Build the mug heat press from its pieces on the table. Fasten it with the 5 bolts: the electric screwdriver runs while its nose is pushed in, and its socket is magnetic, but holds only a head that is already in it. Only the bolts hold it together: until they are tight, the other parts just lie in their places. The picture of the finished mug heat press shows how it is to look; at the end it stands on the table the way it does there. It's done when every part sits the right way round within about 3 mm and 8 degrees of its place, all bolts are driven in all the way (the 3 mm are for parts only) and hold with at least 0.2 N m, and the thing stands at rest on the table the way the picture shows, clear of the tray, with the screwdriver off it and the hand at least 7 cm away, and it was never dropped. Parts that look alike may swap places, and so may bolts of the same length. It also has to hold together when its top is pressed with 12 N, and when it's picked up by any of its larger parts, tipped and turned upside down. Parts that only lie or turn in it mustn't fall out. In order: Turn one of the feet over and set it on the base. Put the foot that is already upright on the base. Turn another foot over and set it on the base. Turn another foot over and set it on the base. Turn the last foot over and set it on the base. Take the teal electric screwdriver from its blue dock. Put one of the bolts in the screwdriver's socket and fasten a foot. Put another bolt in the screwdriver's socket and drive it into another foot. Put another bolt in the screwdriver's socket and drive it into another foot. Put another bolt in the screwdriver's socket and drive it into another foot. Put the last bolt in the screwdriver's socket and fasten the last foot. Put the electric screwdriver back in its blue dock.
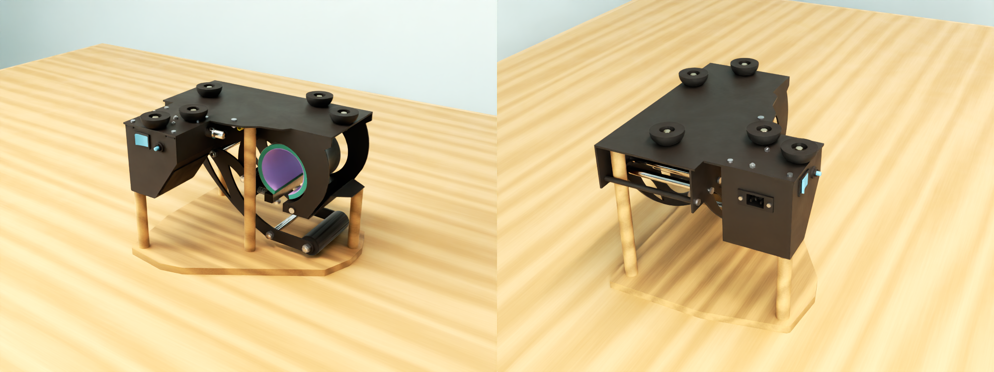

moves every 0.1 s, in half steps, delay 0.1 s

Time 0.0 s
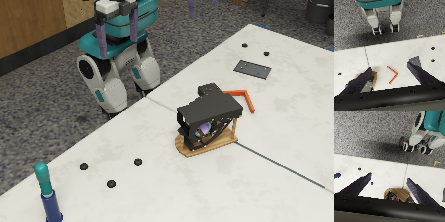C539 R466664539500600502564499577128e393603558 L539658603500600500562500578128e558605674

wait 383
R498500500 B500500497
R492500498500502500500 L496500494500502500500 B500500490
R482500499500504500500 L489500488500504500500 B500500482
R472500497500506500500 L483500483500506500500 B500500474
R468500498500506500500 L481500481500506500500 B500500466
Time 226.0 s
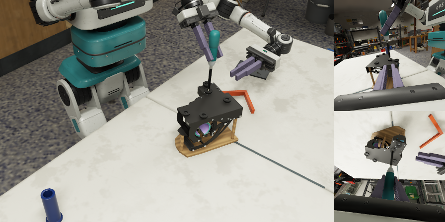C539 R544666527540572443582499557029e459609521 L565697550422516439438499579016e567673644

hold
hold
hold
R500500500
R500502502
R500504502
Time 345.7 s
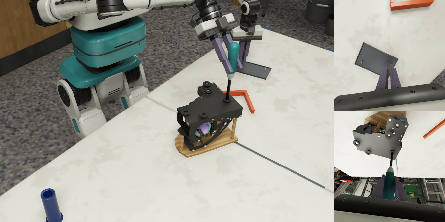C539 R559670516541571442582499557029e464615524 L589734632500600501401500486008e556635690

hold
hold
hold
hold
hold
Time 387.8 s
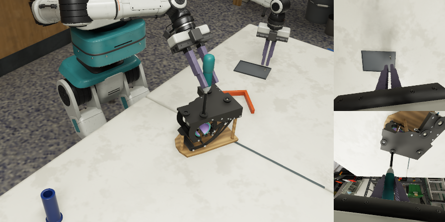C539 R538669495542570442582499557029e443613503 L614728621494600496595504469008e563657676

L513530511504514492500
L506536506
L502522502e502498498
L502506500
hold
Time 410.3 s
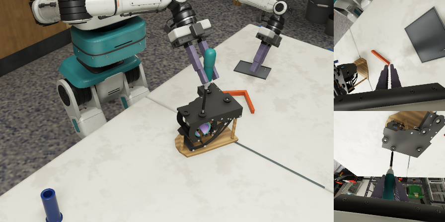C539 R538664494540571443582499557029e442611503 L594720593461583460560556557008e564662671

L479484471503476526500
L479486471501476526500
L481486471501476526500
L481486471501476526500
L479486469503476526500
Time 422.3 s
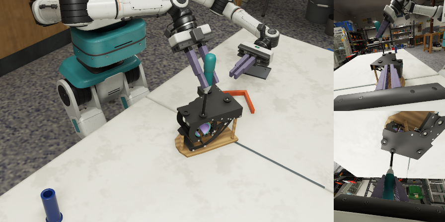C539 R538669494540572443582499557029e443613503 L564696550436516425423499564008e563676660

R500502500
R500504500
hold
R500502502
hold
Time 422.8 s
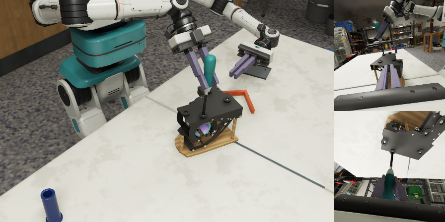C539 R538669493540571443582499557029e443613503 L564696550436516425423499564008e563676660

hold
R500502500
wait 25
R500504500
R500508500
R500512500
R500512500
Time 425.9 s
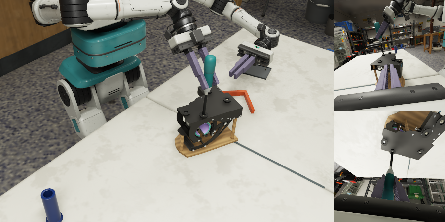C539 R538670493540571443582499557029e443614503 L564696551436516424423499564008e563676660

hold
R500510500
hold
R500512500
hold
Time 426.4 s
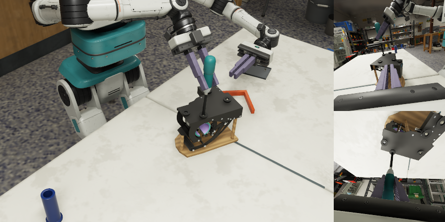C539 R538670494541571442582499557029e443614503 L564696551436516424423499564008e563676660

hold
hold
hold
hold
hold
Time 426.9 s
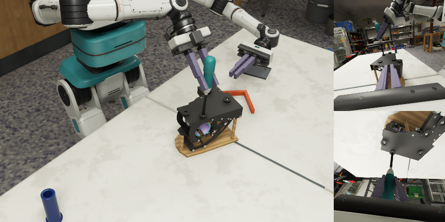C539 R538670494541571442582499557029e443614503 L564696551436516424423499564008e563676660

hold
hold
hold
hold
hold
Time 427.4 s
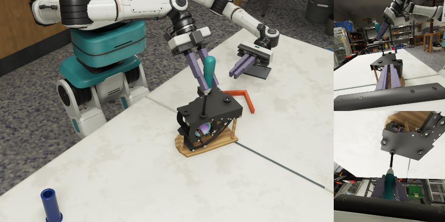C539 R538670494541571442582499557029e443614503 L564696551436516424423499564008e563676660

hold
hold
hold
hold
hold
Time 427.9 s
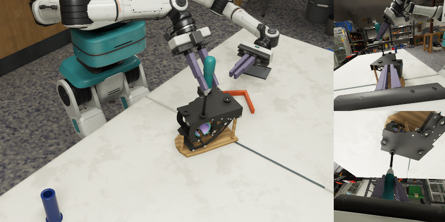C539 R538671494541571442582499557029e443614503 L564696551436516424423499564008e563676660

hold
hold
hold
hold
hold
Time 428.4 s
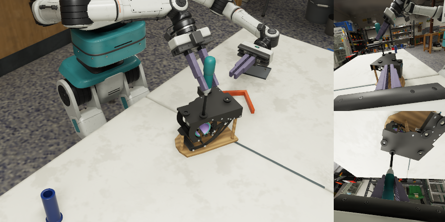C539 R538671494541571442582499557029e443614503 L564696551436516424423499564008e563676660

hold
hold
hold
hold
hold
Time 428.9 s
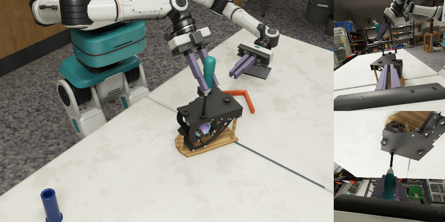C539 R538671494541571442582499557029e443614503 L564696551436516424423499564008e563676660

hold
hold
hold
hold
hold
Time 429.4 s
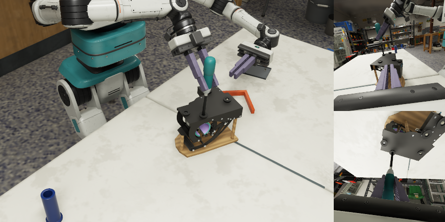C539 R538671494541571443582499557029e443614503 L564696551436516424423499564008e563676660

hold
hold
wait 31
L502502502
L504504506498502494500
R500506500 L509506512495506486500
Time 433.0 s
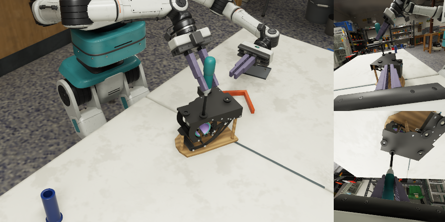C539 R538671494541571443582499557029e443614503 L564696551436516425424500565008e563676660

R500508500 L513510519495510476500
L515514523493512470500
L517516527493512468500
L519516527493512468500
R500508500 L519516529492512466500
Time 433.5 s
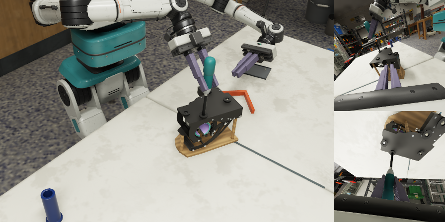C539 R538671494541571443582500558029e443614503 L568700557435527429433522571008e564674660

L519516529492512466500
L519514529492514466500
R500510500 L519514529490514466500
L521516529490512466500
L519518531492512466500
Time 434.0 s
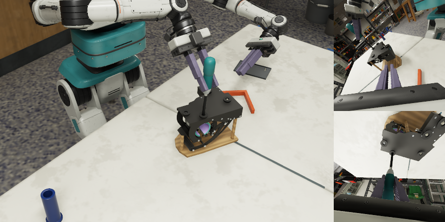C539 R538671494541571442582499557029e443614503 L574704565438542434453547575008e564671662

R500510498 L519516529492512466500
L519516527493514468500
R500512500 L521516527493514468500
L523516527493514468500
L521516529495518470500
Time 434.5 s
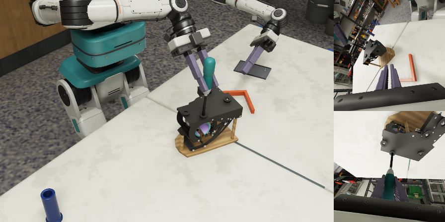C539 R538672494541571442582499557029e443615503 L580708573445556437480564574008e564667668

R500512500502500502500 L521516529497522472500
L521514527499524472500
R502514500 L519516527499524472500
L519516529499524474500
L521516531499526474500
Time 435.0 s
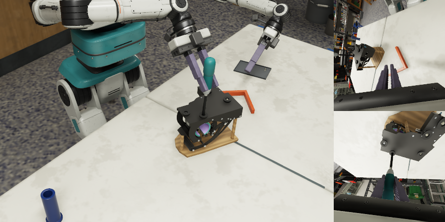C539 R538672494540571442582500557029e443615503 L585712581450568447514568572008e564665668

L521514531499526474500
L519514531497524474500
L521514529497524474500
L521514529499526474500
L521514529499526474500
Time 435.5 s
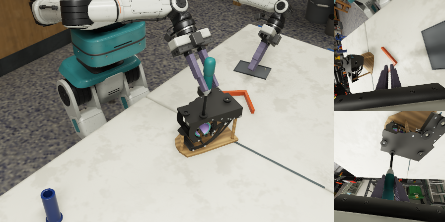C539 R538672494540571442582500557029e443615503 L591716590456578456547562563008e565663669

L523514529499524474500e499480516
L525514529499524474500
L525514529499526474500
L523514529499526476500
L521514529501528478500
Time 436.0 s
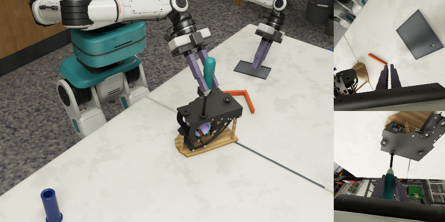C539 R538672494540571442582500557029e443615503 L598719598467587464575547547008e564660673

L521514531503530480500
L521514531505532484500
L523512531507532484500
L521512529507532484500
L521514531507532484500
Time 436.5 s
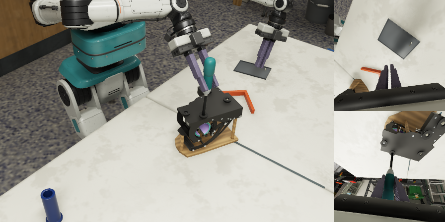C539 R538672494540571442582500557029e443615503 L604722606474594476592531523008e564659673

L521516531507532484500
L521514531507532484500
L523512531507532484500
L524512533507532484500
L522514533507532484500
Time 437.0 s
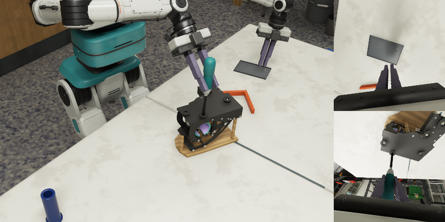C539 R538672494540571442582500557029e443615503 L610725615483598489599516494008e564658673

L521514531507532484500
L521512529507532484500
L519514523505530486500
L519518519505526486500
L515528513504516492500
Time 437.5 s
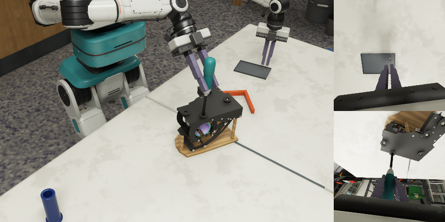C539 R538672494540571442582500557029e443615503 L615729622496600497594503466008e563656677

L506532504502506498500
L502522500
hold
hold
hold
hold
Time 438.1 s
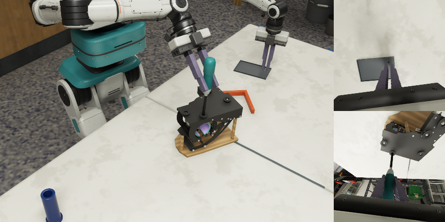C539 R538672494540571442582500557029e443615503 L616734624499600499592501461008e563657677

hold
L502502500
hold
hold
hold
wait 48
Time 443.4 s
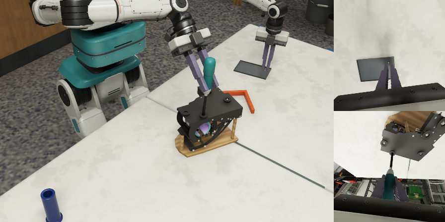C539 R538672494540571442582500557029e443615503 L616734624499600499592501461008e563657677

hold
hold
hold
hold
hold
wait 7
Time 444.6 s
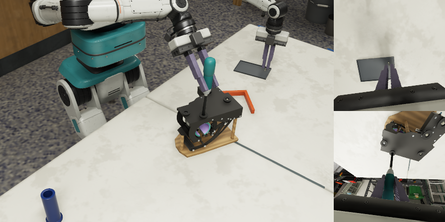C539 R538672494540571442582500557029e443615503 L616734624499600499592501461008e563657677

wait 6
R500512500
R500500500 L500510498
R500482500 L498524500
R507468512502496500500 L498528500
R517452529500492500500 L498520500
R529456557500486500500 L498510502
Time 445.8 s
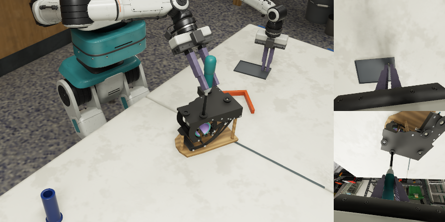C539 R539669494541572444581499558029e443613503 L616738623498600499592501461008e563658677

R542474578498478498500
R546486588498476498500
R548488590500474498500 L500502500
R550488590500474498500
R550486590500474498500
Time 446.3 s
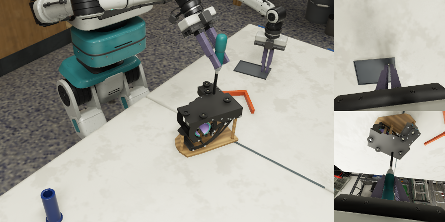C539 R550662515551571452569499573029e450610510 L616739624499600499592501461008e563658677

R548486590500474498500
R546488588500476498500
R538490574498480498500
R529492557500484498500
R515496531
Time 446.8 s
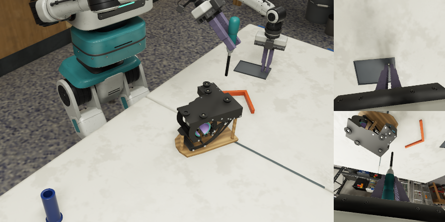C539 R562659538561570464551499586029e459610520 L616739624499600499592501461008e563658677

R504498510500498500500
hold
L500502500500500500492
hold
hold
R500500500
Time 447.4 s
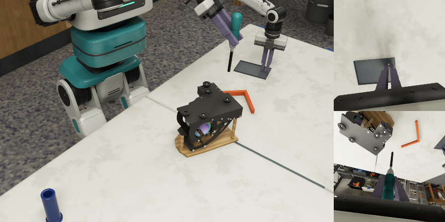C539 R564658542563570467548499588029e461610522 L616739624499600499592501461008e563658677

hold
hold
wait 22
L500500500
L498484498
L498466494498498500500
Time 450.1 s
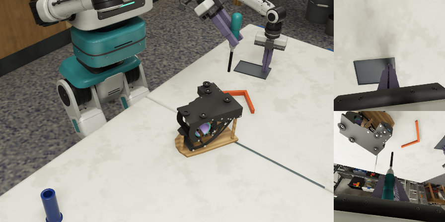C539 R565658542563570467548499588029e461610522 L616739624499600499592501461002e563658677

L491464488496488504500
L485476481494478510500
L483484475495472516500
L481486473495470516500
L479488471495468516500
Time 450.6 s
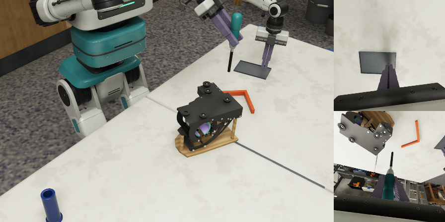C539 R565658542563570467548499588029e461610522 L613732620492600495597506475002e563658676

L479488469495468516500
L479488469493470516500
L477488469493470516500
L477488469493468516500
L479486469495468516500
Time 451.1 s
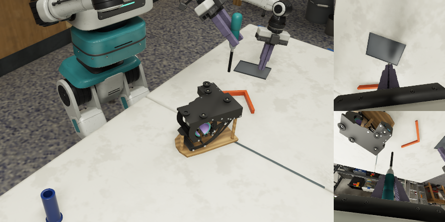C539 R565658542563570467548499588029e461610522 L607729612480597485598521503002e564660673

L481486469495468516500
L481486469493468516500
L479486469493468514500
L479486469495468516500
L480486467495470518500e498494504
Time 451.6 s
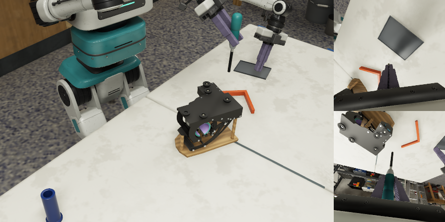C539 R565658542563570467548499588029e461610522 L602725603472592473588536531002e564661673

L480486467495472518500
L479484469499472520500
L479486471501474524500
L479486469501476526500
L479486469501476526500
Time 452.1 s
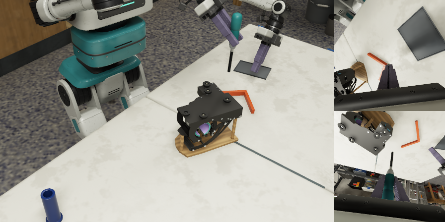C539 R564658542563570467548499588029e461610522 L596721595464585462568551552002e564661672

L479484469501476526500
L479482469501476526500
L479484471503476526500
L479486471503476526500
L479486469501474526500
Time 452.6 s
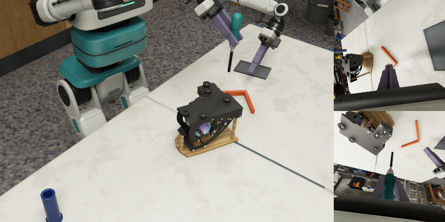C539 R565658542563570467548499588029e461610522 L590717587454576454540564566002e565664668

L479486469501474526500
L479484469501476526500
L481484469503476528500
L481484469503476528500
L481482471501476526500
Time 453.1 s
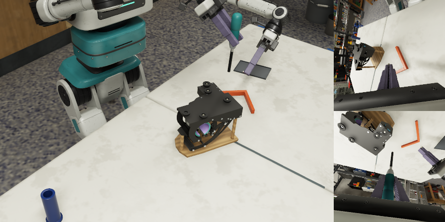C539 R565658542563570467548499588029e461610522 L584713578448565444506567574002e564666668

L481482471503478526500
L481484473505482530500
L479486471507486532500
L479484471507488532500
L479482471507488532500
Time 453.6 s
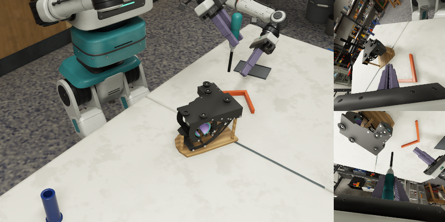C539 R565658542563570467548499588029e461610522 L578709570443553437474561575002e564669666

L479482473508488534500
L479482473508488534500
L481484473507486532500
L481484473507486532500
L481482471508488534500
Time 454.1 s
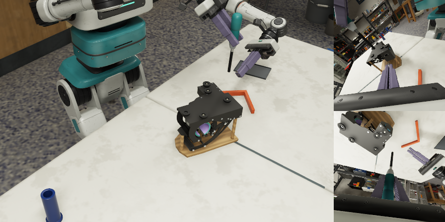C539 R565658542563570467548499588029e461610522 L572704563437539433448542574002e564672662

L481482471508488534500
L481482471507488532500
L481482473507488532500
L483484473507488532500
L485486473507488532500
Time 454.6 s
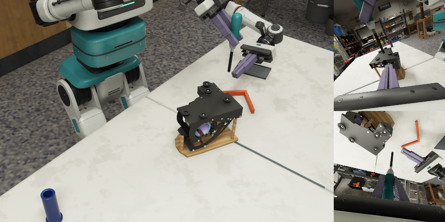C539 R565658542563570467548499588029e461610522 L566699555435524428430517570002e563676659

L483486471507488528500
L477492469505492518500e498502496
L475496469
L483498479
hold
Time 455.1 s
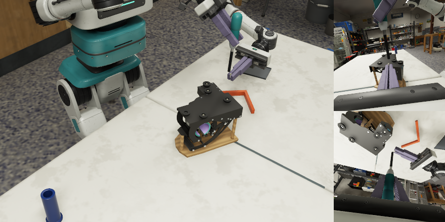C539 R565658542563570467548499588029e461610522 L561696546436515424423499564002e562678658

hold
hold
hold
hold
R500498500
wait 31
R502504500
R504508500
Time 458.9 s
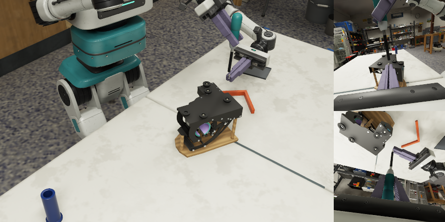C539 R565659542563570467548499588029e461610522 L560696546437515424423499564002e562678658

R504510500
R500508500
R498506500
R500504500
R500504500
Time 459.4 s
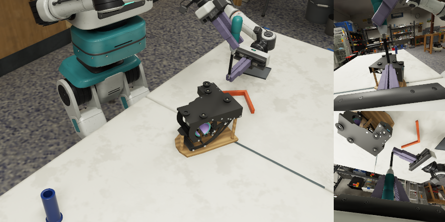C539 R565661542563570467548499588029e462611522 L560696546437515424423499564002e562678658

R500506500
R498508500
R498510500
R500512500
R500514500
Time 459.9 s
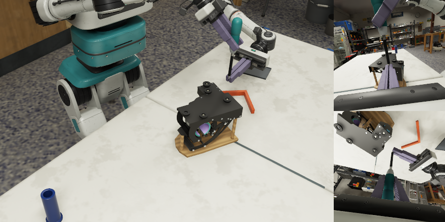C539 R565663542563570467548499588029e462612522 L560697546437516424423499564002e562678658

R500512502
hold
R500508502
R502506502
R502504502
